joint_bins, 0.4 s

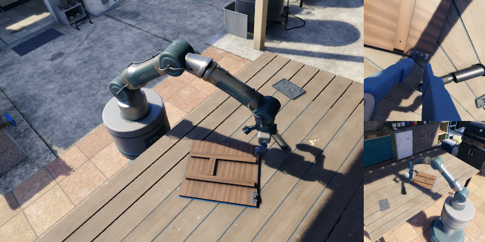R joints -15 50 68 10 65 -23, 675 215 827, -10 15 -98, -54 82 18, 26. Torso joints 58. Base. Camera 1044 -436 1770, -57 40 -72, 69 71 -15

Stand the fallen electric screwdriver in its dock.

129 128 129 128 128 127 74 128 128 129 128
